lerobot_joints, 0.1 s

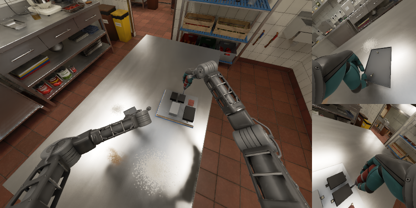R joints 61 25 -46 61 46 -67 12, 738 -215 925, -5 2 -100, 98 20 -5, 27, tips 15 24 124, 24 65 125, 6 67 125, -10 44 56. L joints 50 28 -76 98 27 -115 131, 494 162 794, 1 1 -100, -33 -94 -1, 2, tips 17 -35 107, 18 -59 108, 7 -43 74, -10 -40 66. Torso joints 328. Base. Head 0 58. Camera 228 0 1477, 52 0 -85, 0 -100 0
{"right_j1.pos": 61.2, "right_j2.pos": 24.6, "right_j3.pos": -45.8, "right_j4.pos": 61.2, "right_j5.pos": 46.5, "right_j6.pos": -67.3, "right_j7.pos": 11.8, "right_grip.pos": 28, "right_thumb_x.pos": 15.4, "right_thumb_y.pos": 24.1, "right_thumb_z.pos": 124.0, "right_index_x.pos": 24.2, "right_index_y.pos": 65.3, "right_index_z.pos": 125.2, "right_middle_x.pos": 6.3, "right_middle_y.pos": 66.8, "right_middle_z.pos": 125.4, "right_ring_x.pos": -10.2, "right_ring_y.pos": 43.6, "right_ring_z.pos": 55.8, "left_j1.pos": 50.2, "left_j2.pos": 28.0, "left_j3.pos": -75.7, "left_j4.pos": 97.5, "left_j5.pos": 27.1, "left_j6.pos": -114.9, "left_j7.pos": 130.5, "left_grip.pos": 2, "left_thumb_x.pos": 17.3, "left_thumb_y.pos": -34.7, "left_thumb_z.pos": 106.5, "left_index_x.pos": 18.2, "left_index_y.pos": -59.4, "left_index_z.pos": 107.8, "left_middle_x.pos": 6.7, "left_middle_y.pos": -43.3, "left_middle_z.pos": 74.1, "left_ring_x.pos": -9.8, "left_ring_y.pos": -40.2, "left_ring_z.pos": 66.3, "t1.pos": 327.7, "forward.pos": 0.0, "left.pos": 0.0, "turn_left.pos": 0.0, "pan.pos": 0.1, "tilt.pos": 58.4}

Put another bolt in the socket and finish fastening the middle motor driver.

{"right_j1.pos": 61.2, "right_j2.pos": 24.6, "right_j3.pos": -45.8, "right_j4.pos": 61.1, "right_j5.pos": 46.4, "right_j6.pos": -67.2, "right_j7.pos": 11.8, "right_grip.pos": 12, "right_thumb_x.pos": 18.1, "right_thumb_y.pos": 55.0, "right_thumb_z.pos": 113.1, "right_index_x.pos": 22.1, "right_index_y.pos": 51.4, "right_index_z.pos": 121.1, "right_middle_x.pos": 5.6, "right_middle_y.pos": 51.8, "right_middle_z.pos": 119.3, "right_ring_x.pos": -10.2, "right_ring_y.pos": 43.6, "right_ring_z.pos": 55.8, "left_j1.pos": 50.3, "left_j2.pos": 28.0, "left_j3.pos": -75.7, "left_j4.pos": 97.5, "left_j5.pos": 27.1, "left_j6.pos": -114.9, "left_j7.pos": 130.5, "left_grip.pos": 1, "left_thumb_x.pos": 17.4, "left_thumb_y.pos": -34.8, "left_thumb_z.pos": 106.5, "left_index_x.pos": 18.2, "left_index_y.pos": -59.4, "left_index_z.pos": 107.9, "left_middle_x.pos": 6.6, "left_middle_y.pos": -43.5, "left_middle_z.pos": 74.2, "left_ring_x.pos": -9.8, "left_ring_y.pos": -40.2, "left_ring_z.pos": 66.4, "t1.pos": 327.8, "forward.pos": 0.0, "left.pos": 0.0, "turn_left.pos": 0.0, "pan.pos": 0.1, "tilt.pos": 58.4}
